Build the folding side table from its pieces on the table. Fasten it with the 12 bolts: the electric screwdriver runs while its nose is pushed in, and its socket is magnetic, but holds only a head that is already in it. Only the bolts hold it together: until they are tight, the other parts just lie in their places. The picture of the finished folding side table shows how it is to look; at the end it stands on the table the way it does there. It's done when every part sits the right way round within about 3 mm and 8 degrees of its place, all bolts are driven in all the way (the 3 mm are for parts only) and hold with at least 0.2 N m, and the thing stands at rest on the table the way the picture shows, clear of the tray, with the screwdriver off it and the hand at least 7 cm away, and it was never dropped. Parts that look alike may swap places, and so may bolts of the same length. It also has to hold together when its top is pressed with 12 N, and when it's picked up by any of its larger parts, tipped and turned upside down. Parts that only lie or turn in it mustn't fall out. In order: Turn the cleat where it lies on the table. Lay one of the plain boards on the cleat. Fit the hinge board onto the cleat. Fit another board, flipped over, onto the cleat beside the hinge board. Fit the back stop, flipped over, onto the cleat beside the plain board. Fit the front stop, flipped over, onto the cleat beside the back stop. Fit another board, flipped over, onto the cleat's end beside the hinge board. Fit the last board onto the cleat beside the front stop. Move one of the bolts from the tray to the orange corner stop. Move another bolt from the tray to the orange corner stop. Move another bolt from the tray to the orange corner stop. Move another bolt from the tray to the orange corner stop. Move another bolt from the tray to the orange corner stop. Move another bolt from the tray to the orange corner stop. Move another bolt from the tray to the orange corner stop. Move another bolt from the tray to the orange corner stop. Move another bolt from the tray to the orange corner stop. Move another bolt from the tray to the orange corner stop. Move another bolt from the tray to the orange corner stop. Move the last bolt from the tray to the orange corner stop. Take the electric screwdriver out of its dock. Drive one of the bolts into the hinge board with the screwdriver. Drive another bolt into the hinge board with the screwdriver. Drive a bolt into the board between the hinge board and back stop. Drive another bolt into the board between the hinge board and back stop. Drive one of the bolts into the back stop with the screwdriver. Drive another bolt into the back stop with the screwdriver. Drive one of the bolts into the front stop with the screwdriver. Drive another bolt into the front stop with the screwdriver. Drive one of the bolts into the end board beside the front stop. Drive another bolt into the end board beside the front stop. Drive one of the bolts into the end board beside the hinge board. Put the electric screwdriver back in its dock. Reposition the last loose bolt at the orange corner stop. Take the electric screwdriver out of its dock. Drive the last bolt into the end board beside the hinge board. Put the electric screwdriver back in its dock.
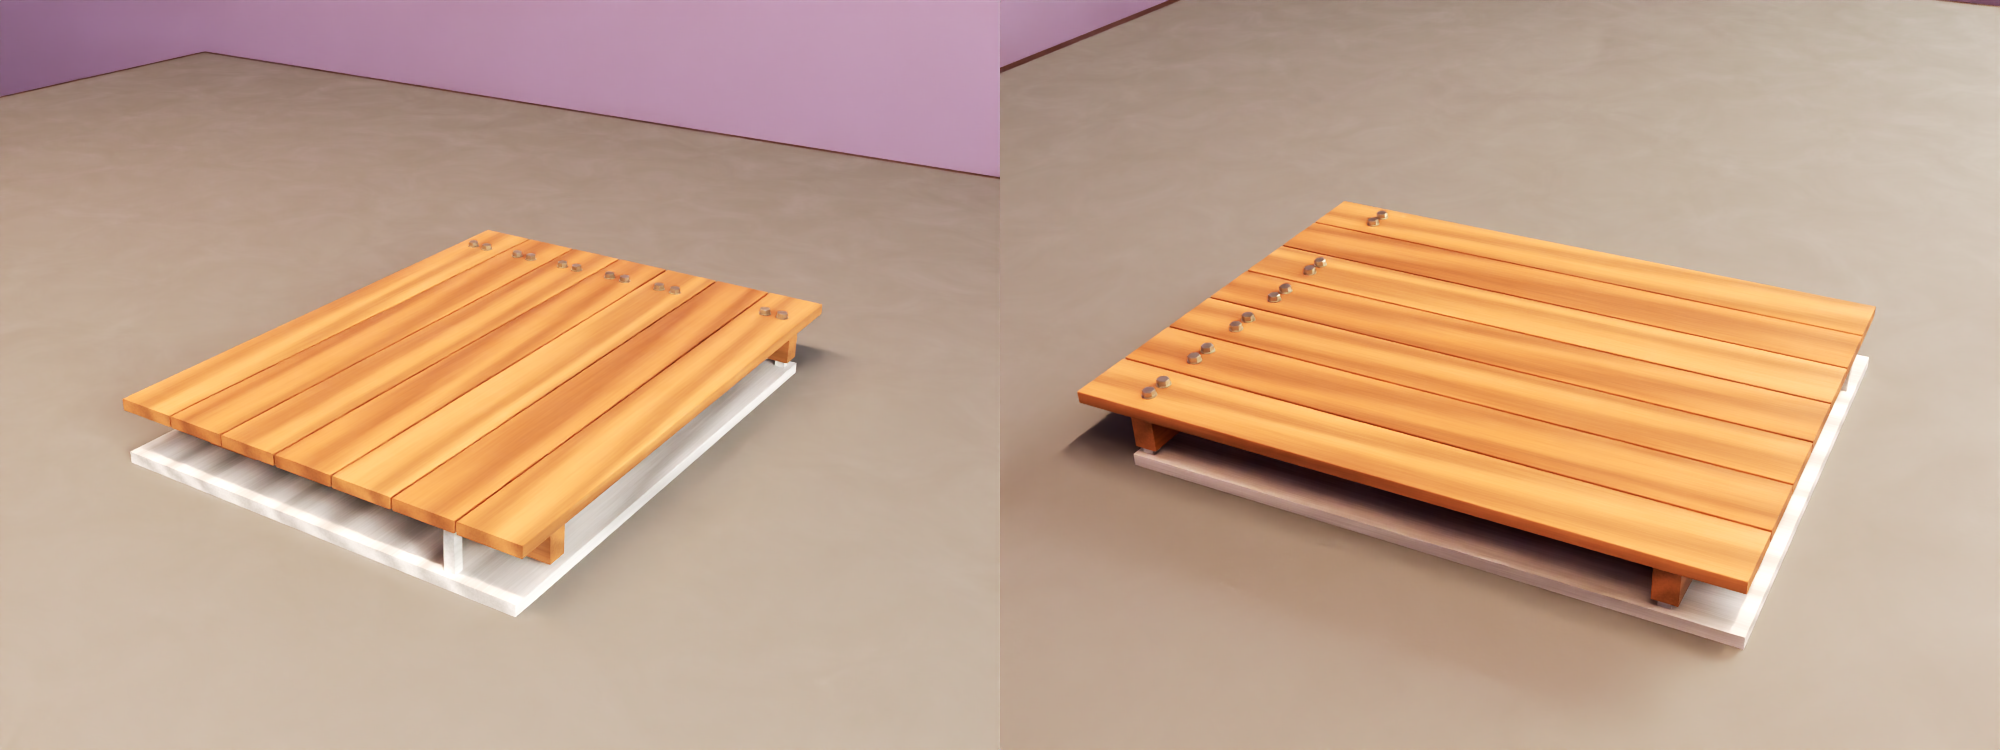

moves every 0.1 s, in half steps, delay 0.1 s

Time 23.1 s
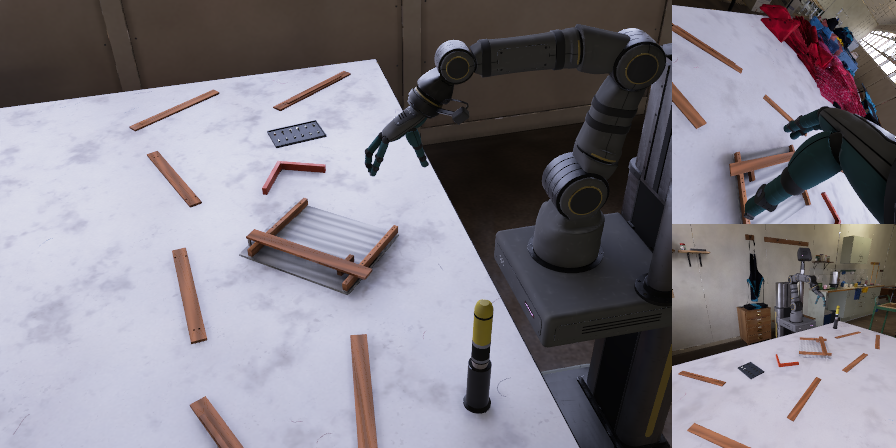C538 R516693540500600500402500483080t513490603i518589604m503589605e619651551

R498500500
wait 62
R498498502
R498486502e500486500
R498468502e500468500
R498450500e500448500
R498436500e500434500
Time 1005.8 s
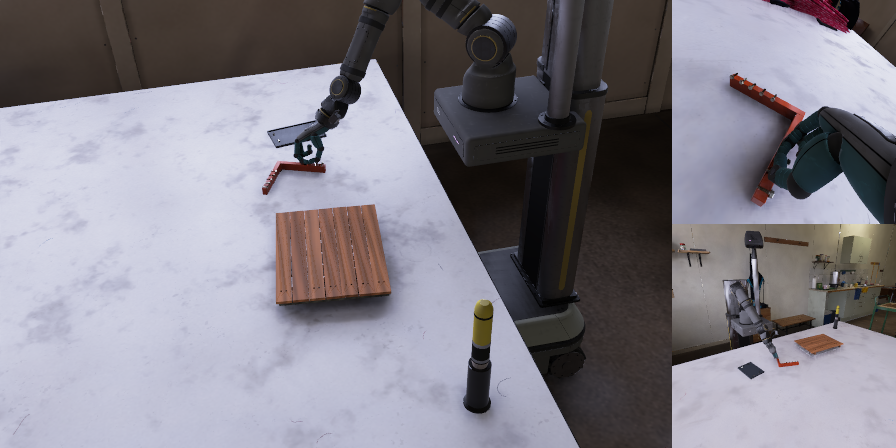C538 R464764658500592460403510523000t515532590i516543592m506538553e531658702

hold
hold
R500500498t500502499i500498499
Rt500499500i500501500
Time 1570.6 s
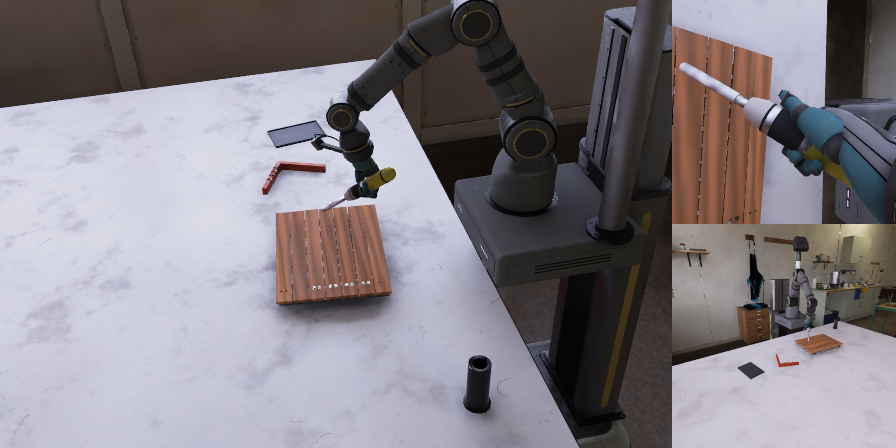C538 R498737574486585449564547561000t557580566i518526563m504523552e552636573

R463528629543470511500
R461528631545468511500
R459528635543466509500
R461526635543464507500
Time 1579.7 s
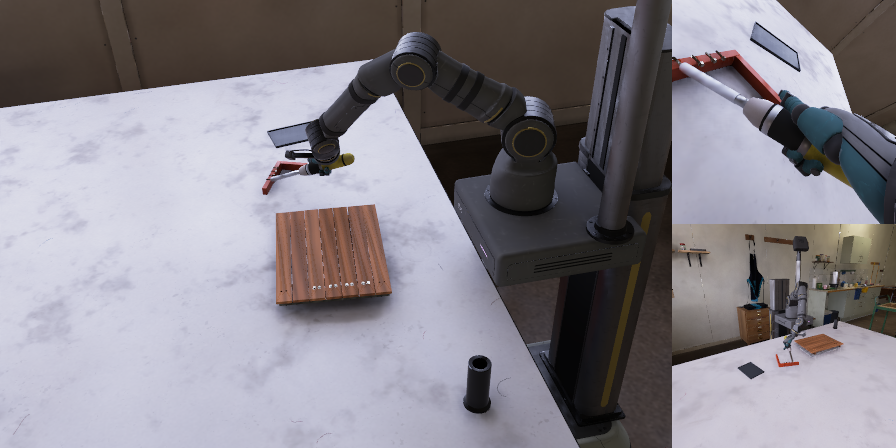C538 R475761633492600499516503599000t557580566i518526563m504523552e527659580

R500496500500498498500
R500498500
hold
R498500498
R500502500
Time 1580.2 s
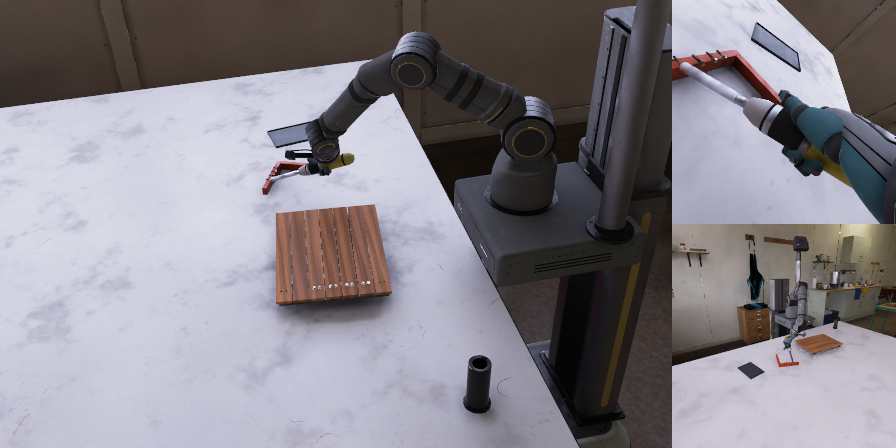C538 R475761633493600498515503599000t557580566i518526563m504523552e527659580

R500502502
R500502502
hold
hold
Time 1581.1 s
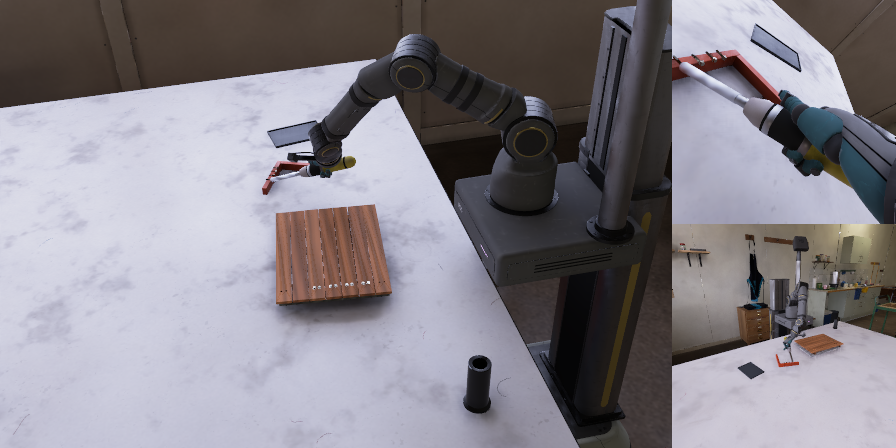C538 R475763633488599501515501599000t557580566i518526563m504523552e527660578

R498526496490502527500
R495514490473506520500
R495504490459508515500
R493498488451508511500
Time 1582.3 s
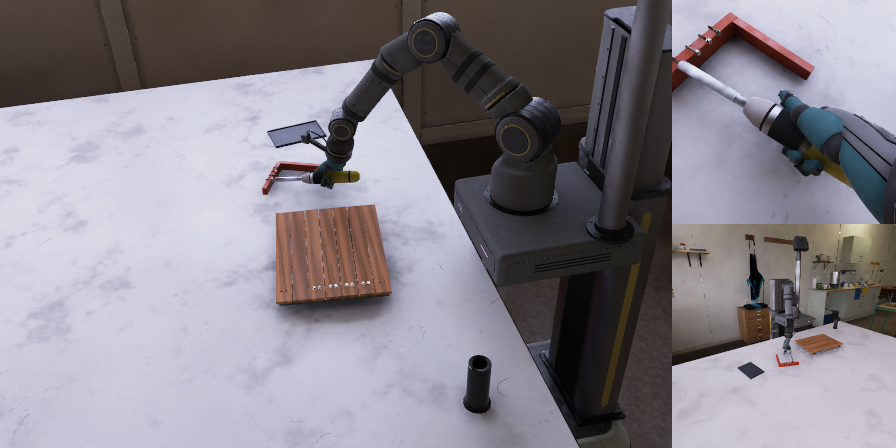C538 R473766628459580456521556581000t557580566i518526563m504523552e540658605

R494486496464504508500
R496490498478502505500
hold
hold
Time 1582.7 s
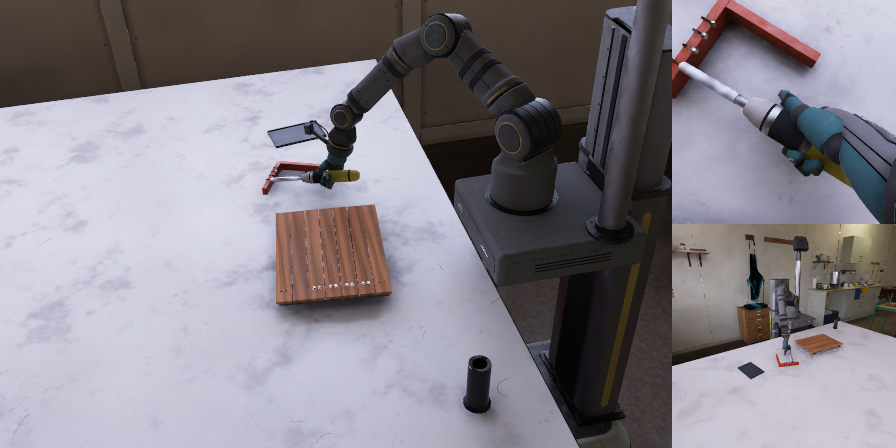C538 R472764626453566441520573566000t556580566i518526563m504523552e546662616

hold
hold
hold
hold
hold
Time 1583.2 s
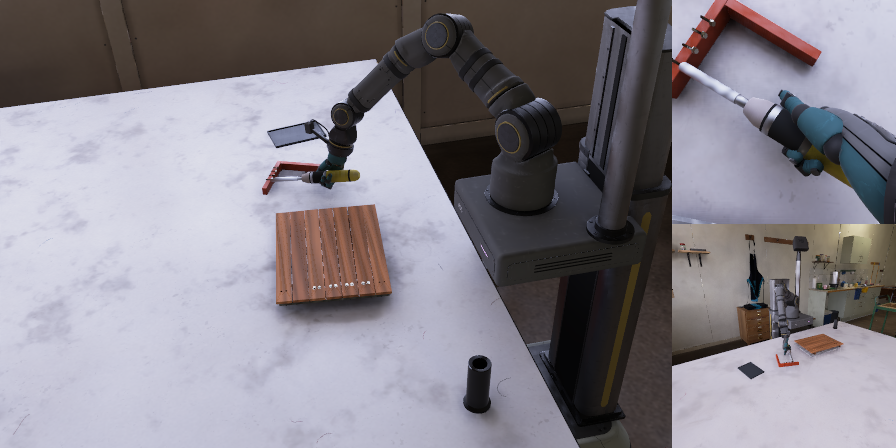C538 R472764626453565440520574565000t556580566i518526563m504523552e547663616

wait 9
R498498502506498498500
R498500504520496495500
R500504506534492492500e469478456
R501504508545492489500
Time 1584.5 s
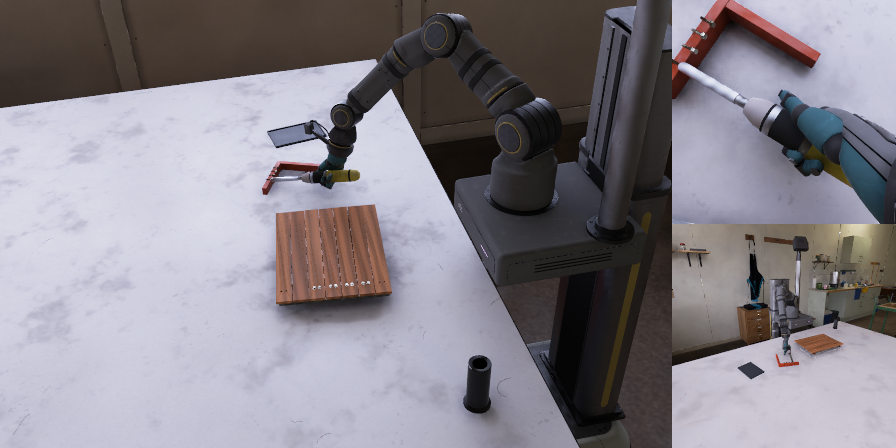C538 R472765626454568443520570568000t556580566i518526563m504523552e546662615

R501506508549490489500
R501504510551492488500
R503502510551490488500
R503502512551492486500
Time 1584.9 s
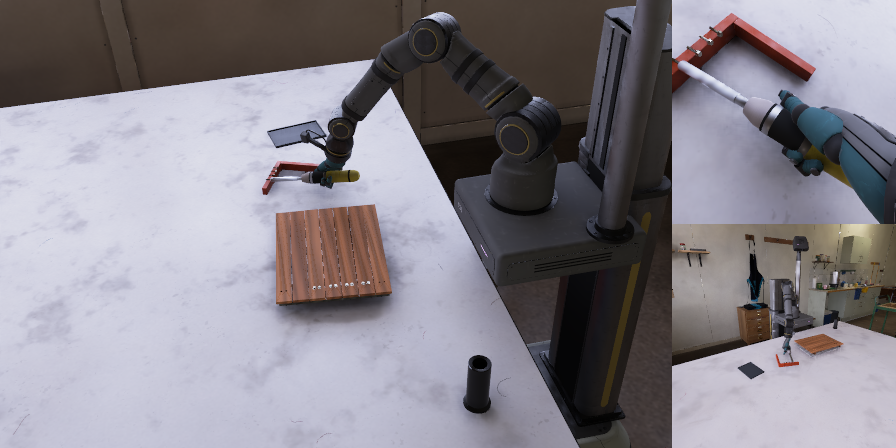C538 R473767629462584462520547586000t557580566i518526563m504523552e537658601

R503500512551492486500
R503500512553492486500
R503498512553492488500
R503498512553490488500
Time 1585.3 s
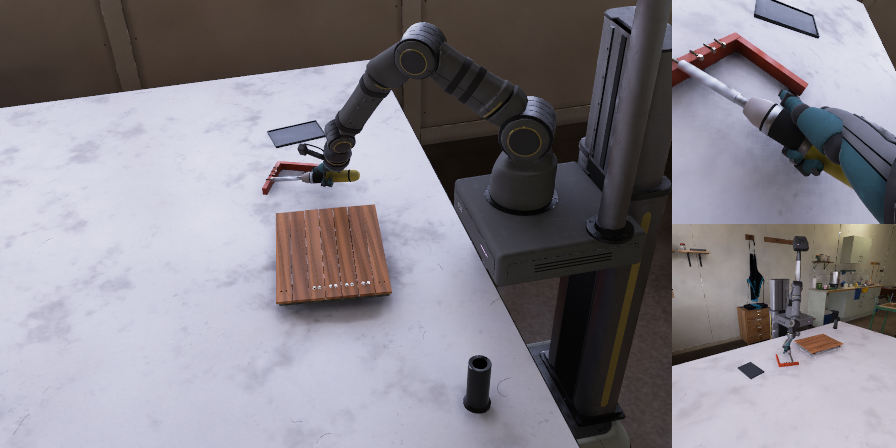C538 R474768631469594485518522596000t557580566i518526563m504523552e528659584

R501496512547492489500e465538400
R499494508534494492500
hold
hold
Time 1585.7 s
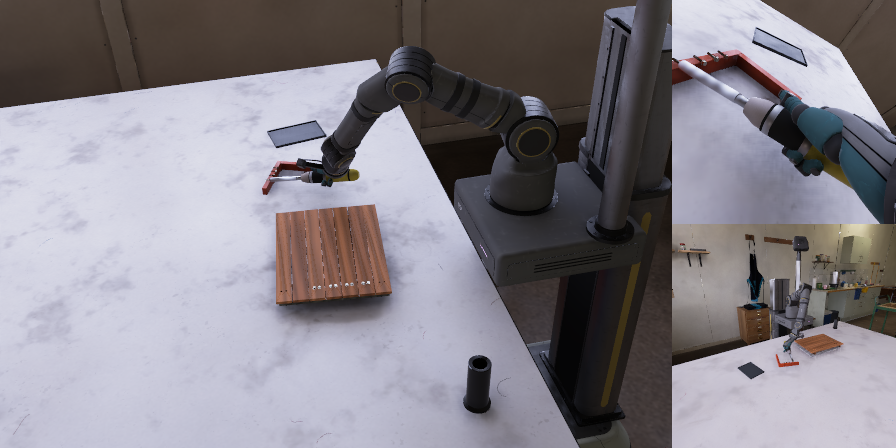C538 R474768633473596502515502599000t556580566i518526563m504523552e524663573

hold
hold
hold
hold
hold
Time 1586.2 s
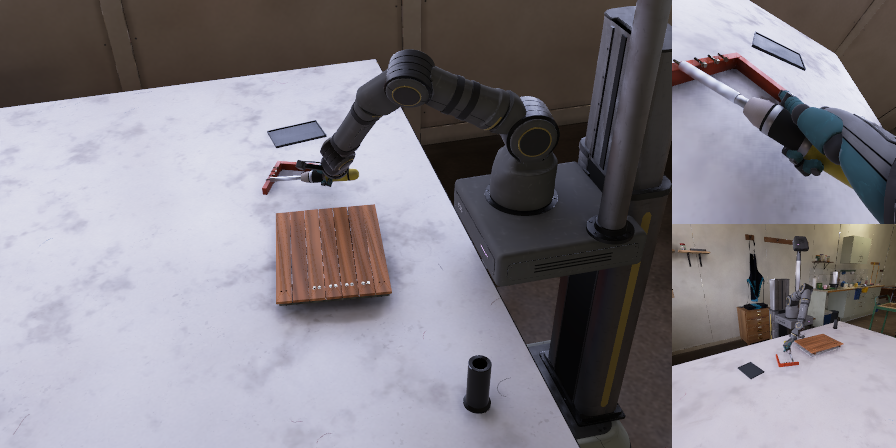C538 R474768633474596504515500599000t556580566i518526563m504523552e524664571

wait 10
R502498500
R504498500
R508496499
R512492497
R514482497
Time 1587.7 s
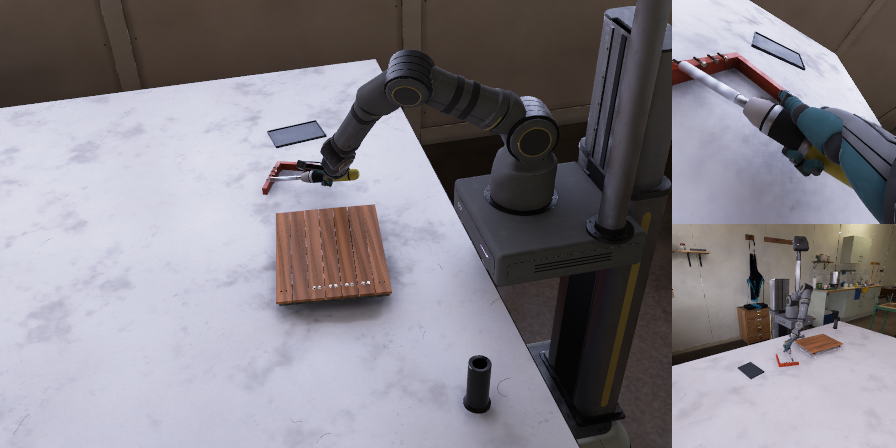C538 R475768633474596504515500599000t556580566i518526563m504523552e524664571

R512470497
R510462497
R506458498
R504466500
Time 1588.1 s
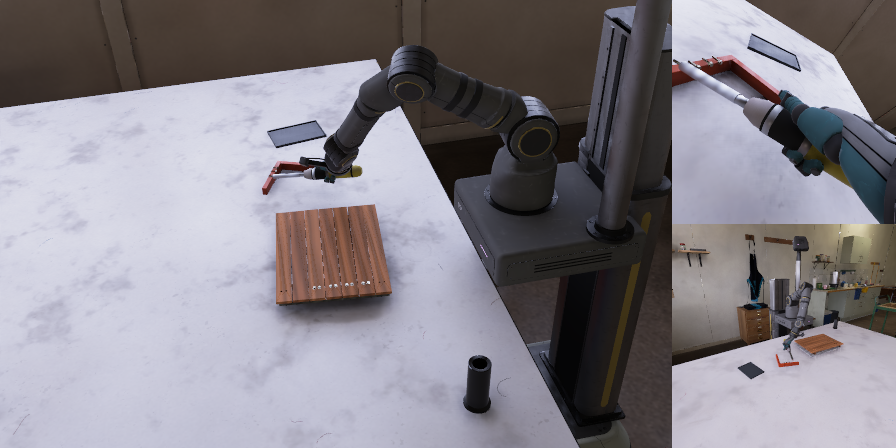C538 R476764633474596504515500599000t556580566i518526563m504523552e526659570

R502476500
hold
hold
hold
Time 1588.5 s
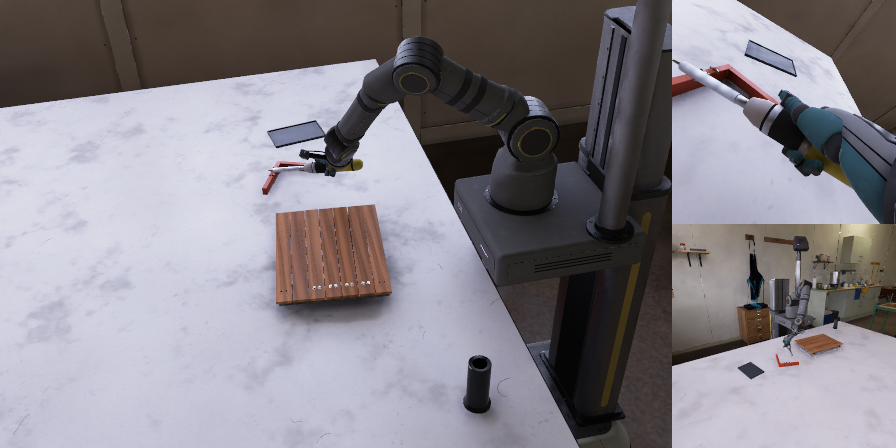C538 R477760633474596504515500599000t556580566i518526563m504523552e528657570

R500498500
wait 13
Re503498508
Re505494518
Re508490530
Re508490532
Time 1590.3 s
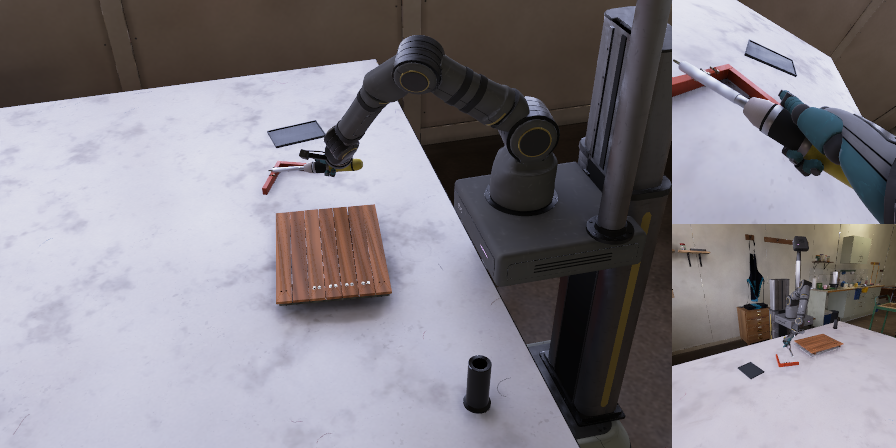C538 R477760633474596504515500599000t556580566i518526563m504523552e528657571

hold
hold
hold
hold
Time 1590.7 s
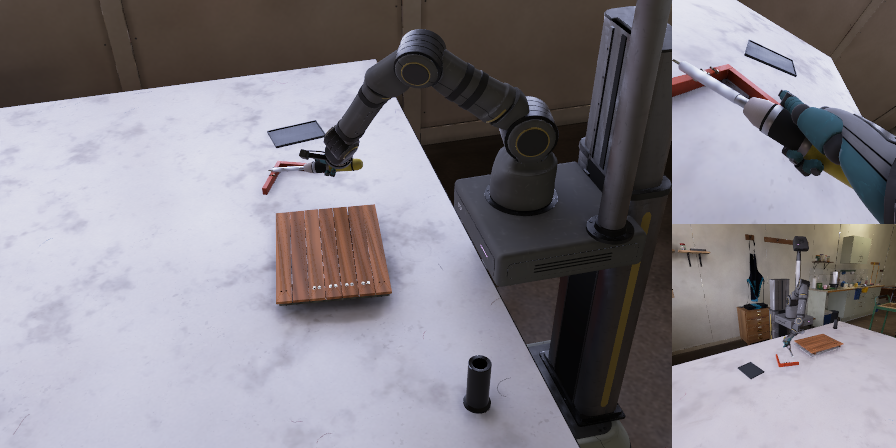C538 R477760633474596504515500599000t556580566i518526563m504523552e529656575

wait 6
R504492494498502500500
R507482483496506502500
R515468461492514505500
R528458434488522507500
R536458407483530509500
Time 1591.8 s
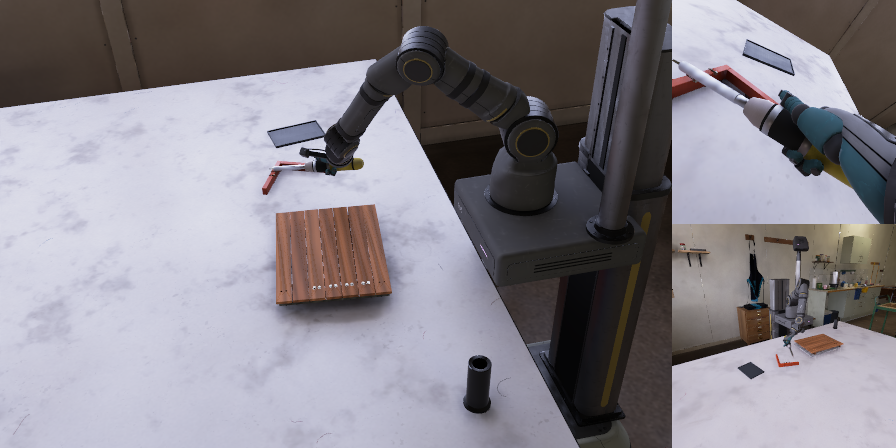C538 R478758630472596503519502598000t556580566i518526563m504523552e532652574

R543466391476534508500
R544474381472538506500
R546476375470538504500
R545472373468538502500
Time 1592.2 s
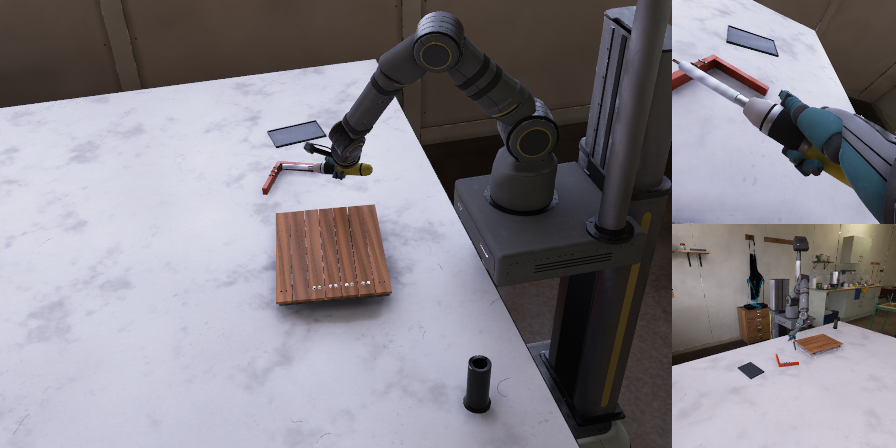C538 R483753616468595498533513593000t556580566i518526563m504523552e538646571

R547466372468536500500
R549462372466536498500
R551460372464534494500
R551458372461532493500
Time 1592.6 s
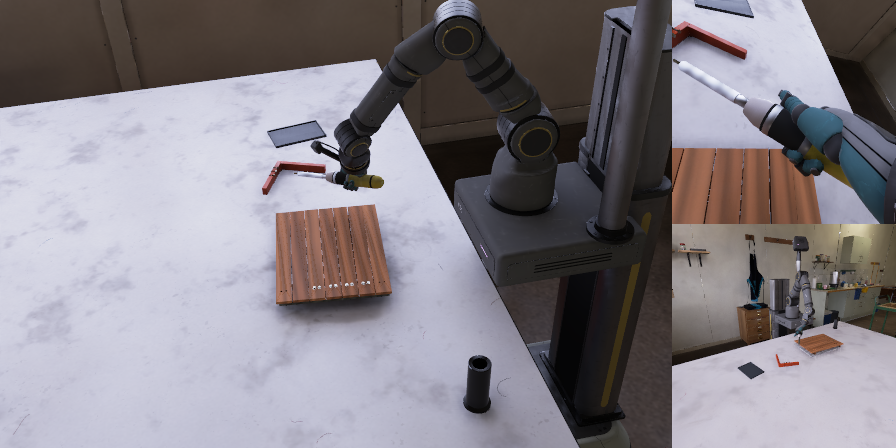C538 R491748594465593488552530580000t556580566i518526563m504523552e549638569

R551458372459530491500
R548458374459528489500
R546460377459526487500
R544462381461524487500
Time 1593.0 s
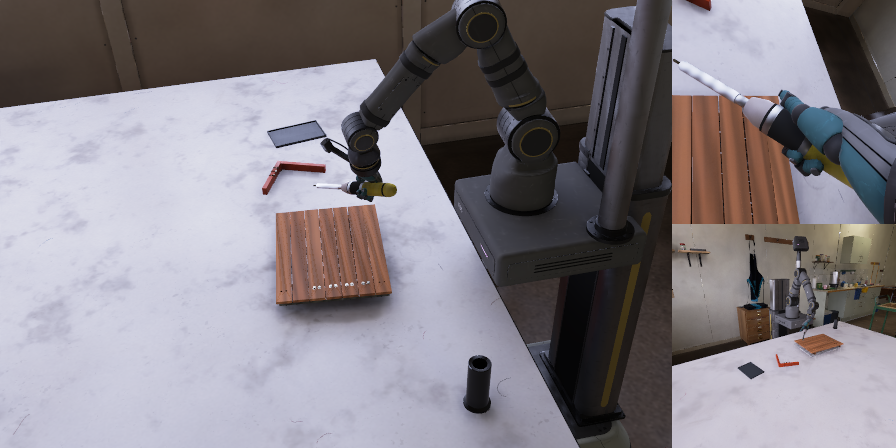C538 R498741574466591475565542563000t556580566i518526563m504523552e557634568

R544464383461522485500
R546466385461520485500
R544466387459518483500
R545466389461516483500
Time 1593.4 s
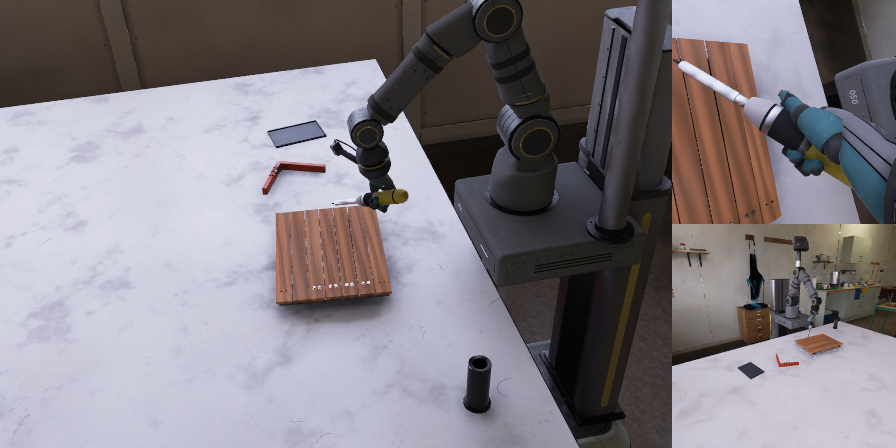C538 R505736555468587462575548545000t556580566i518526563m504523552e562632568

R541466393461514483500
R541466397463512482500
R539466401463510482500
R538468403463510481500
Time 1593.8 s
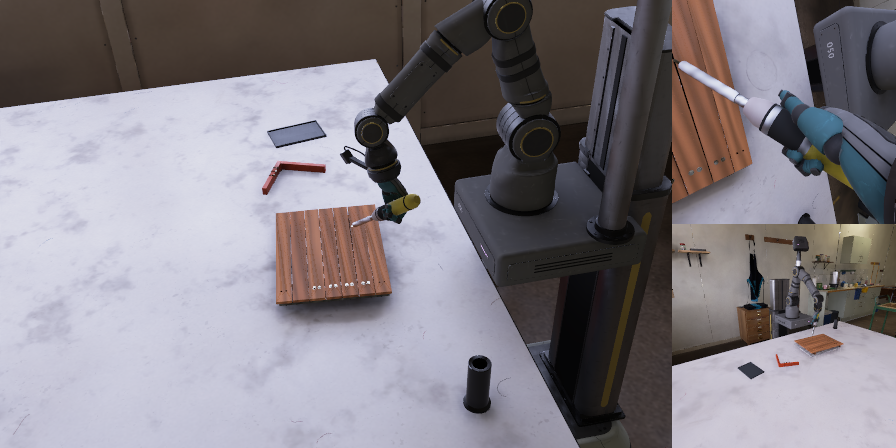C538 R512731538471580447582549530000t557580566i518526563m504523552e565631567

R536470405463508481500
R534472407465506480500
R532476412467506482500
R529486424471504486500
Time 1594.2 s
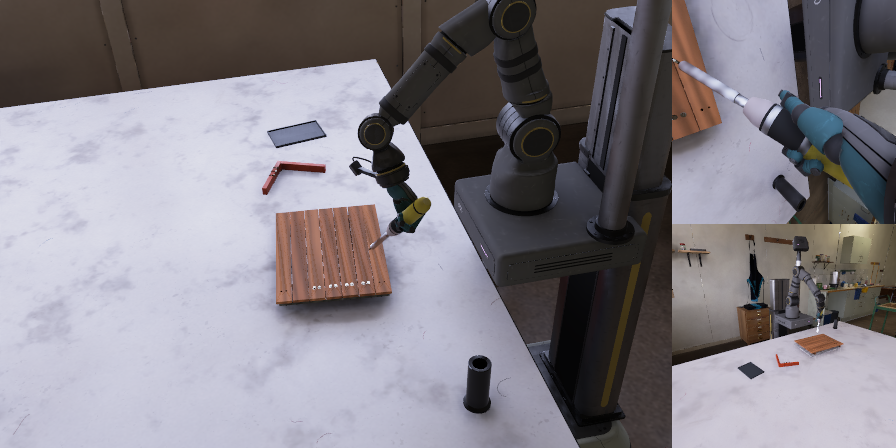C538 R517727525475572436587546518000t557580566i518526563m504523552e565631567

R522502442477504488500
R516512465
R507514483
R504510496
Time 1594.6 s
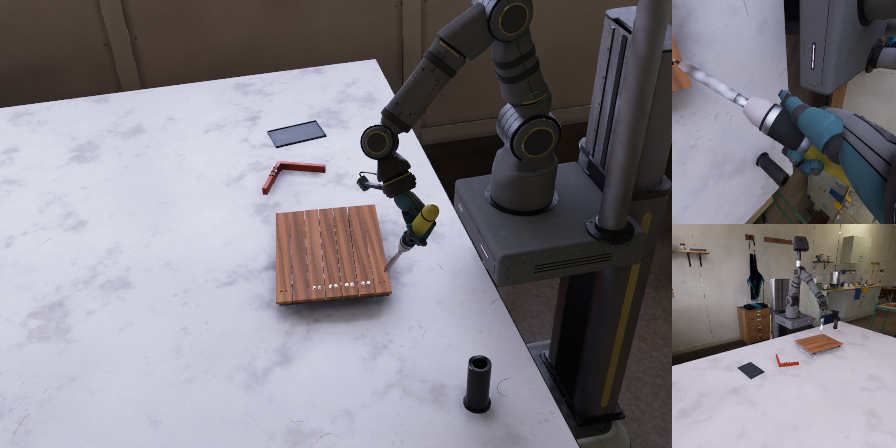C538 R521726514479565427590542510000t557580566i518526563m504523552e563632566

hold
hold
hold
hold
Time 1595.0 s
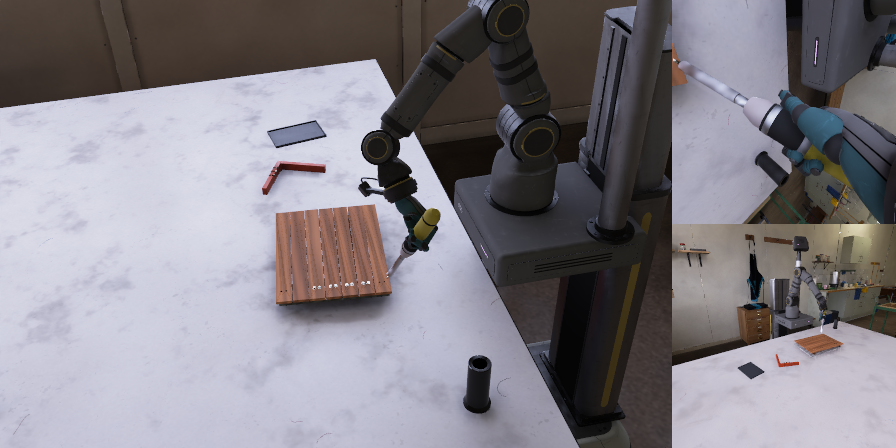C538 R521728514479564426591541510000t557580566i518526563m504523552e562632566

hold
hold
hold
hold
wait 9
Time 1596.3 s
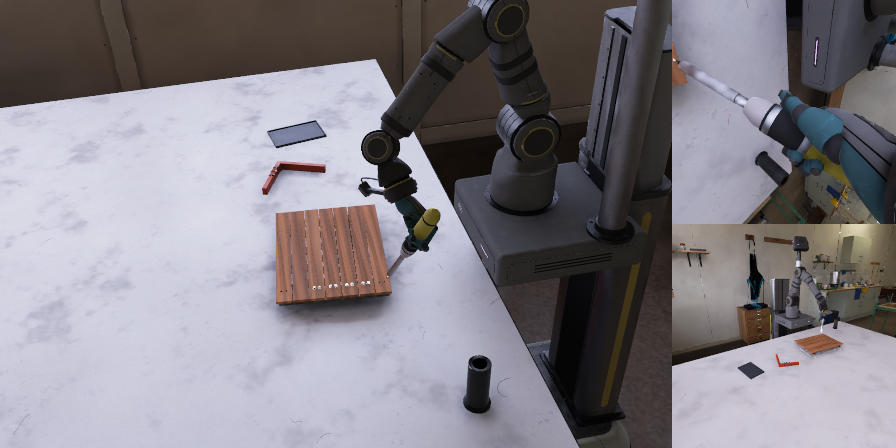C538 R521728514479564426591541510000t557580566i518526563m504523552e562632566

hold
hold
hold
hold
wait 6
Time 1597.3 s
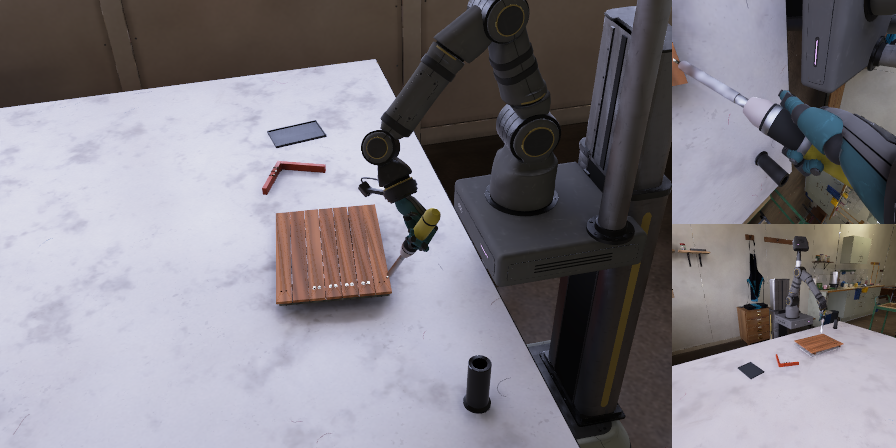C538 R521728514479564426591541510000t557580566i518526563m504523552e562632566

hold
hold
hold
hold
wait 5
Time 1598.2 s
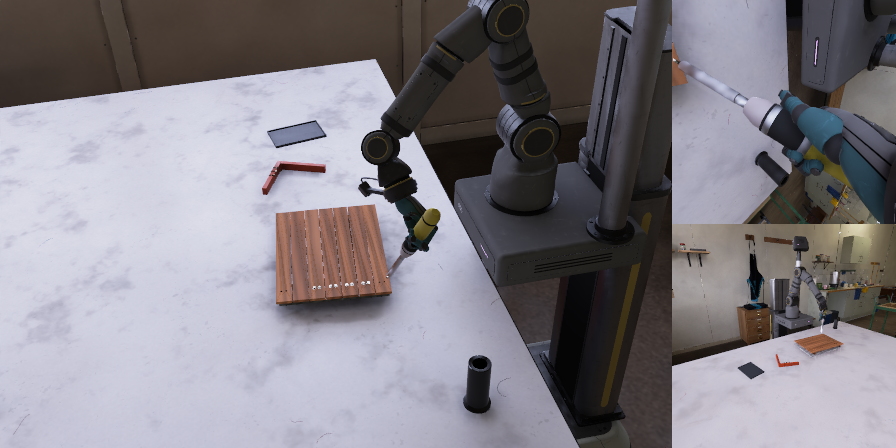C538 R521728514479564426591541510000t557580566i518526563m504523552e562632566

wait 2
R496502502
R490508505e484506507
R486512505
R488510507
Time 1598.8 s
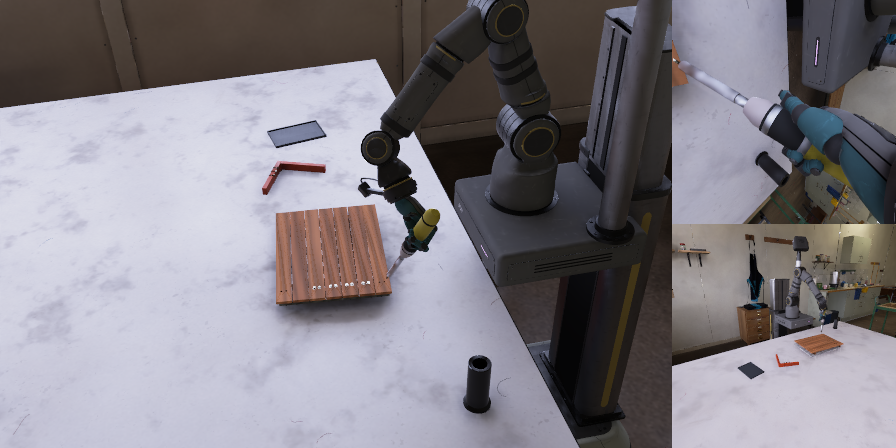C538 R520728514479564426591541510000t557580566i518526563m504523552e560633566

R492508505
hold
R500504502
R502502500
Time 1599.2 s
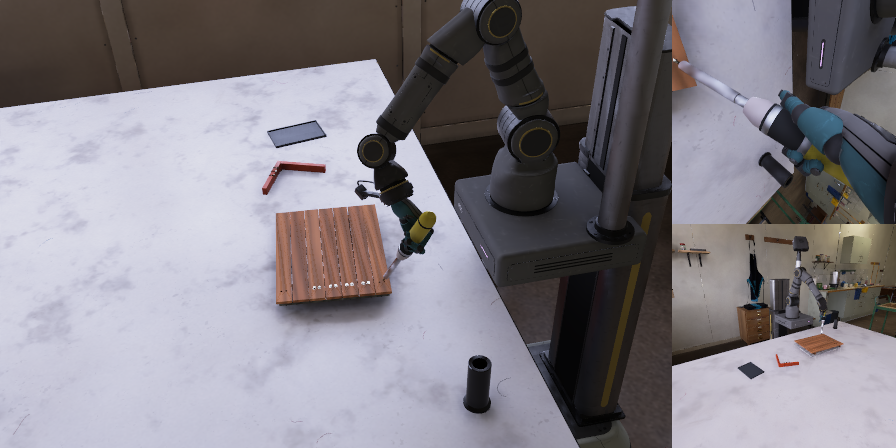C538 R519730514479564426591541510000t557580566i518526563m504523552e559633566

hold
R504500498
R504500498
R504502498
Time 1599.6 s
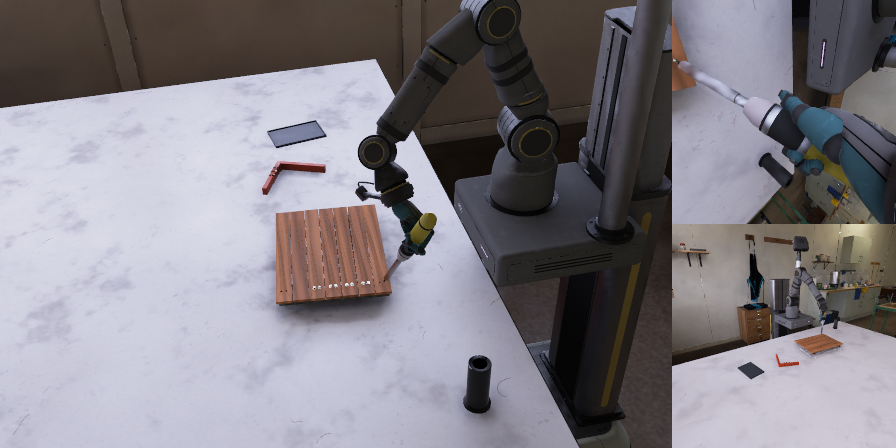C538 R520730514479564426591541510000t557580566i518526563m504523552e559633566

hold
R504502500
R494496506495500492500
R483486517487500483500
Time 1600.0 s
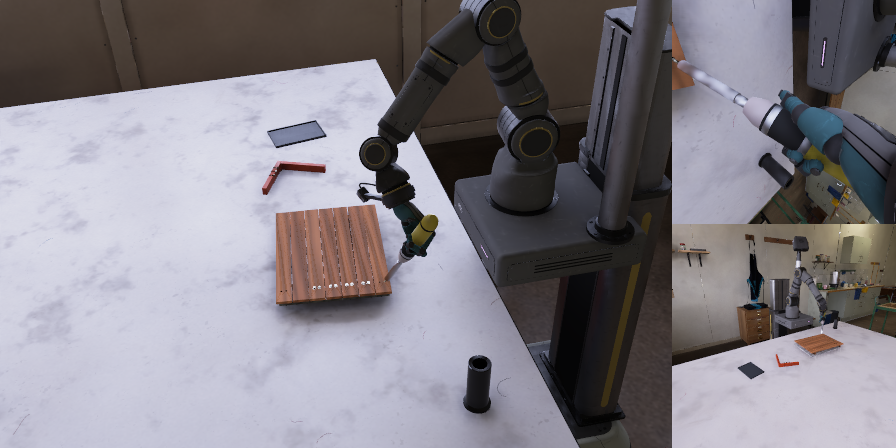C538 R520731514479564426591541510000t557580566i518526563m504523552e559633566

R468478528478500473500
R460472535472500468500
R455474539470500466500
R453476541467500464500
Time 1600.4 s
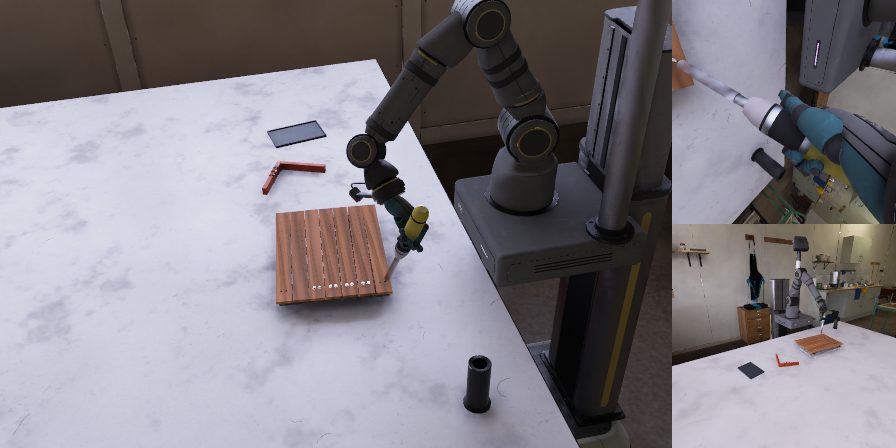C538 R517728516485559421595532507000t557580566i518526563m504523552e554635568

R451480543467500464500
R451484543470500466500
R460488537474500472500
R474494524
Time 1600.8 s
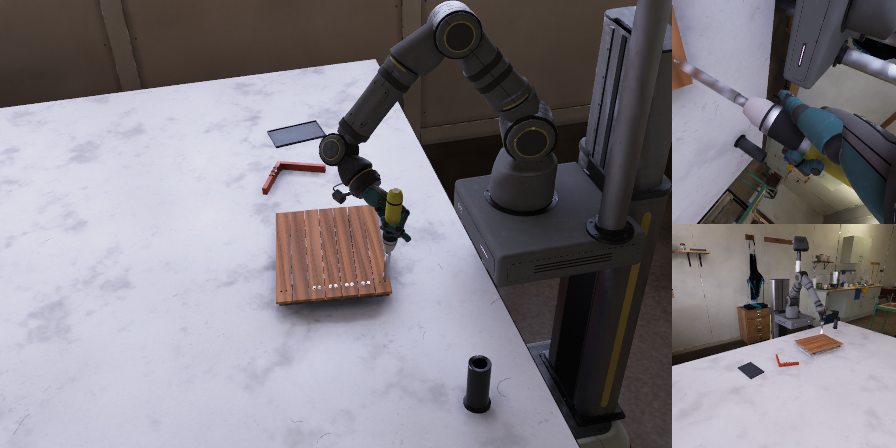C538 R510725522495547412599514503000t557580566i518526563m504523552e543642572

R487496513
hold
hold
R500498502
